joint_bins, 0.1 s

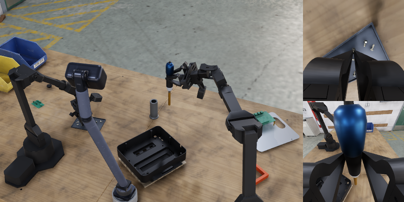R joints 36 18 68 66 63 104, 408 -16 345, -8 94 -33, 100 9 0, 29. L joints 17 -3 138 0 45 -12, 305 396 15, 0 0 -100, 47 88 0, 2. Camera -810 -521 1282, 70 34 -63, 42 -91 -2

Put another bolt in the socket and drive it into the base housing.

128 128 128 128 128 128 96 128 124 123 130 136 129 0
